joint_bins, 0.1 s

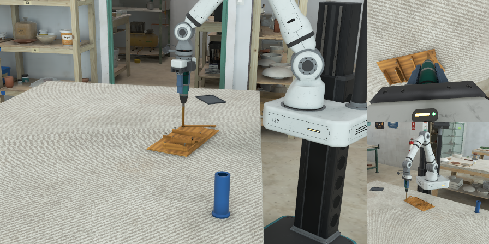R joints 57 22 117 0 40 20, 309 -383 924, 1 -1 -100, -98 -21 -1, 35. Torso joints 480. Base. Camera 1557 851 1335, -68 -67 -30, -71 71 1

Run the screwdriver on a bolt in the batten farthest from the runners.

128 126 127 128 130 128 59 128 128 128 128
